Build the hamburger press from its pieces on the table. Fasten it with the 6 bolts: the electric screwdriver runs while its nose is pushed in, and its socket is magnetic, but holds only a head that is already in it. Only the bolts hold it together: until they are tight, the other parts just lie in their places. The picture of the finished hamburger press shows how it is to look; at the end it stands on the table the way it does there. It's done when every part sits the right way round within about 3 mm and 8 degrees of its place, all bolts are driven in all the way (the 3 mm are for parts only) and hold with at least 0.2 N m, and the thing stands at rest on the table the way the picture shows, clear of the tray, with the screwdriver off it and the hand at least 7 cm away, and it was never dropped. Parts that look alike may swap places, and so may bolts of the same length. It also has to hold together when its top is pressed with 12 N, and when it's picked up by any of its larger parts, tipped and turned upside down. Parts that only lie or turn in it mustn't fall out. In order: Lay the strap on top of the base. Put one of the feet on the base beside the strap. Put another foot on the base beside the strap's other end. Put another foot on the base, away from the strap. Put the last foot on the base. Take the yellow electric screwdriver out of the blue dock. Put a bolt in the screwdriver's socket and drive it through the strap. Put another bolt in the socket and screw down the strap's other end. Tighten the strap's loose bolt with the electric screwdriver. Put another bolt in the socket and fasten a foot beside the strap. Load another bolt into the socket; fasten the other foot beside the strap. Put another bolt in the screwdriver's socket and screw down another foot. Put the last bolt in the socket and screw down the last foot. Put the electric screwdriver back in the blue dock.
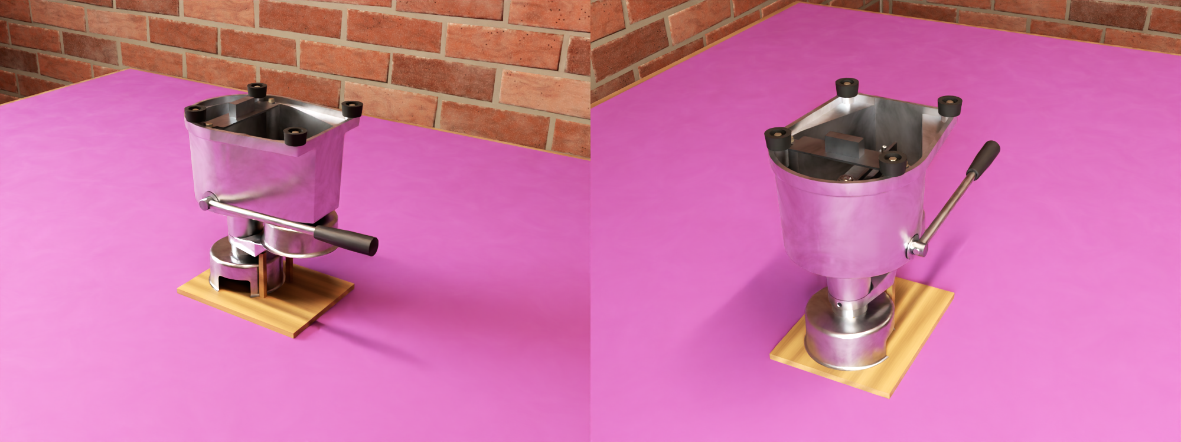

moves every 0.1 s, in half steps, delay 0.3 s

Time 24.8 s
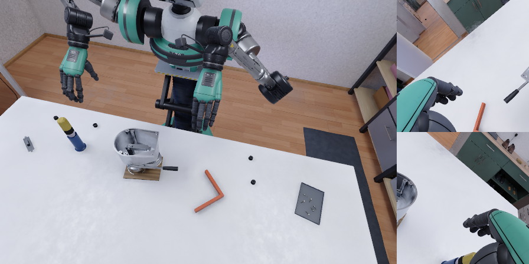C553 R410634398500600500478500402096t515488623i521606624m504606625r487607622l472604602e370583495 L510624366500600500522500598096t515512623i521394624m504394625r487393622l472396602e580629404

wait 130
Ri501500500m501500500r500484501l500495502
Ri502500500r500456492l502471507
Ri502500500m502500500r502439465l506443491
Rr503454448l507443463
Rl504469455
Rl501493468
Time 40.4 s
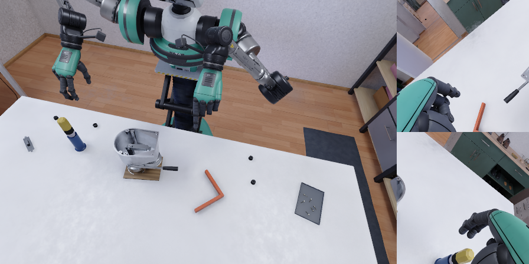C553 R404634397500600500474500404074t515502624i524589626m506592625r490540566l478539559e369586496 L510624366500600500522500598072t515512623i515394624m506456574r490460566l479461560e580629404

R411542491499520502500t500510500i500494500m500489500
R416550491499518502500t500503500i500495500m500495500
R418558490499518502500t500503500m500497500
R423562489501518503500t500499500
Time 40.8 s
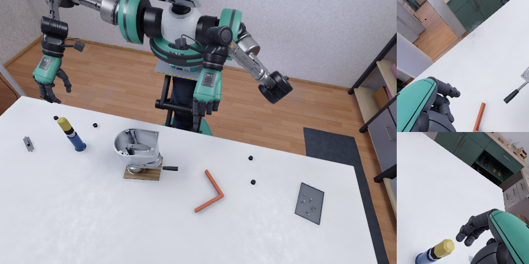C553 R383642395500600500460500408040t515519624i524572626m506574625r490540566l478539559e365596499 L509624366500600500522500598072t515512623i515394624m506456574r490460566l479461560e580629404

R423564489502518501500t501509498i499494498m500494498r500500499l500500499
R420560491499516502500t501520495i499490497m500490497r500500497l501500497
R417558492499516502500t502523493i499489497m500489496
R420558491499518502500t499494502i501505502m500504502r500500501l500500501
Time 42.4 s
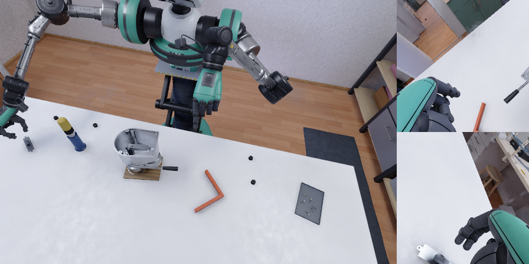C553 R321692388500600501423501436030t515524625i524569626m506569626r490540566l478539559e366601474 L509624366500600500522500598072t515512623i515394624m506456574r490460566l479461560e580629404

hold
hold
hold
hold
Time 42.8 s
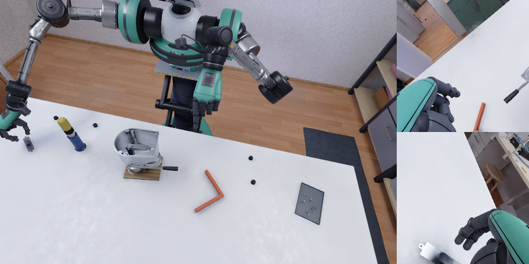C553 R321696388500600500423500436030t515524625i524569626m506569626r490540566l478539559e366603471 L509624366500600500522500598072t515512623i515394624m506456574r490460566l479461560e580629404

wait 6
R500500500t500503500i500497500m500497500
R500506500t501506499i499497499m500498499
R500516500t501509498i499496499m500496499r500500497l501500498
R501530498t501510498i499495499m500496499
R501540498m500496499r500500497l501500497
R499542497t500505499m500497499r500500497
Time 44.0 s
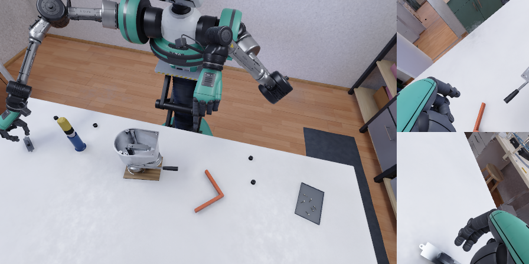C553 R321697388500600500423500436023t515528624i523566625m506567625r490540566l478539559e366603471 L510624366500600500522500598072t515512623i515394624m506456574r490460566l479461560e580629404

R498538499t500503499i500498499m500497499r500500497l500500498
R500528500t499493502i501502501m500502501r500500502l500499502
R499518502r500499503
R499508502t499493502
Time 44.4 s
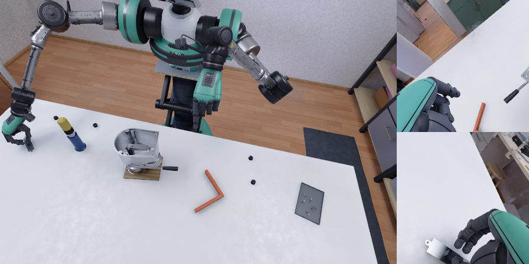C553 R321705387500600500423500436010t516537622i523562624m506562624r490540562l479539556e367606467 L509624366500600500522500598072t515512623i515394624m506456574r490460566l479461560e580629404

R498502499r500500502l500500502
hold
R500500500t500504500i500497500m500498500r500501502
Rt500506500i500495500m500496500
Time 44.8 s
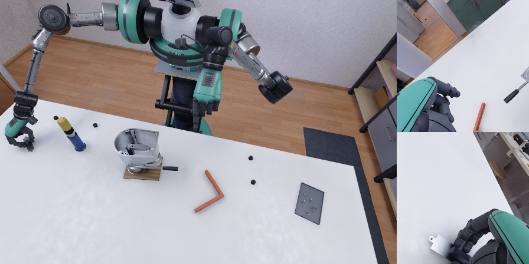C553 R320708387500600500423500436019t515530624i524564625m506564625r490539564l479538558e367609464 L509624366500600500522500598072t515512623i515394624m506456574r490460566l479461560e580629404

Ri500495500
Rt500505500i500495500m500501500
Rt500505500i500495500
Rt500505500i500499500
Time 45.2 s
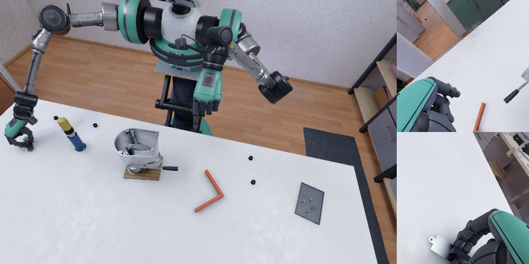C553 R320708387500600500423500436013t515534625i524560625m506563625r491540566l479539559e368609464 L509624366500600500522500598072t515512623i515394624m506456574r490460566l479461560e580629404

Rt501503499i499497499m500498500r500500499
Rt501506497i499495498m500495499r500500497l500501498
Rt502509496i498493497m500494498l501500497
Ri499494498r500500497l501501497
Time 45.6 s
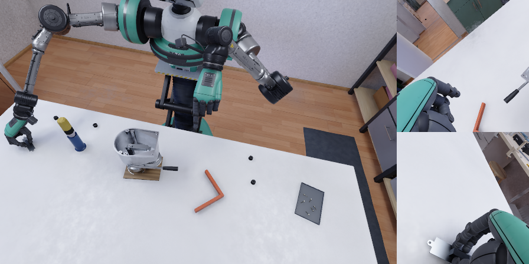C553 R320708387500600500423500436009t514537625i524559626m506564625r491540566l479539559e368609464 L510624366500600500522500598072t515512623i515394624m506456574r490460566l479461560e580629404

Rr499500497l501501497
hold
Rr500500497l500500498
Rl500500498
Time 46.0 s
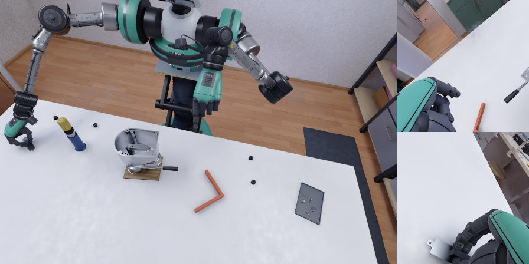C553 R320708387500600500423500436008t514537624i524558626m506563625r491540563l479539556e368609464 L509624366500600500522500598072t515512623i515394624m506456574r490460566l479461560e580629404

Rr500501497l500500498
Rl500501498
Rr500501498
Rr500501498l500501499
Rl500501499
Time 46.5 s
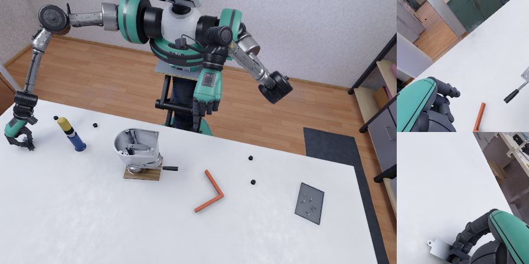C553 R320708387500600500423500436008t514537624i524558626m506563625r490541559l479540553e368609464 L510624366500600500522500598072t515512623i515394624m506456574r490460566l479461560e580629404

Rr499501499
Rr499501499
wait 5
R502496501
R502488501
R503472499
R506450496500496500500
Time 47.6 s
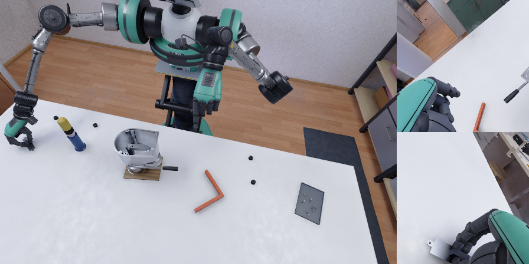C553 R320708387500600500423500436008t514537624i524558626m506563625r490543556l478542551e368609464 L510624366500600500522500598072t515512623i515394624m506456574r490460566l479461560e580629404

R517436489500488500500
R533434481500478500500
R545442472500468500500
R550452470500464500500
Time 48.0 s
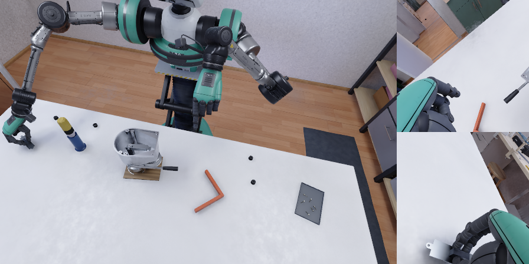C553 R321703387500600500424500435006t515538624i524558626m506561624r490543556l478542551e367606467 L509624366500600500522500598072t515512623i515394624m506456574r490460566l479461560e580629404

R553460469500462500500
R555464470500462500500
R557462468501462498500
R556462470501462498500
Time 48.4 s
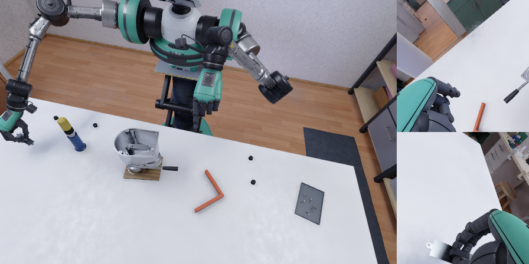C553 R329691382500600500439500421006t515538624i524558626m506561624r490543556l478542551e366602472 L510624366500600500522500598072t515512623i515394624m506456574r490460566l479461560e580629404

R556462470500462500500
R556464470500462500500
R559466469500462500500
R559466474500462500500
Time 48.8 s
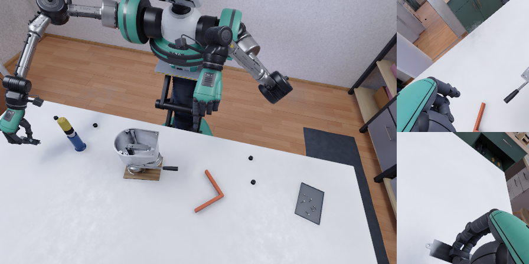C553 R341683375500600500462500407006t515538624i524558626m506561624r490543556l478542551e366601473 L509624366500600500522500598072t515512623i515394624m506456574r490460566l479461560e580629404

R561464476498462499500
R564466480499462497500t501508497
R565468480501462498500m500497499
R567466481500462500500
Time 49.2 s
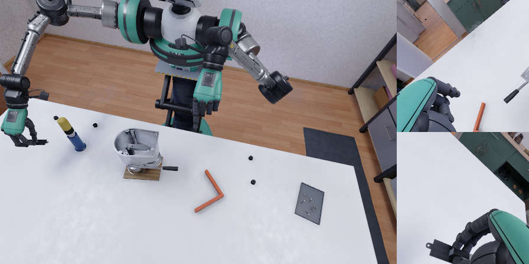C553 R353676369499600500489500401006t515538624i524558626m506561624r490543556l478542551e366601472 L509624366500600500522500598072t515512623i515394624m506456574r490460566l479461560e580629404

R569468484500462500500
R573470488500462500500
R577474489501462498500
R578476492501462498500
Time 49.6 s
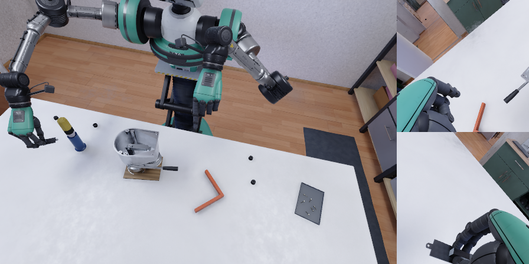C553 R366669364499600500517500401006t514538624i524558626m506561624r490543556l478542551e367601469 L509624366500600500522500598072t515512623i515394624m506456574r490460566l479461560e580629404

R578476493501462498500
R579478496500462500500
R582480497500462500500
R586480499500462500500e520482471
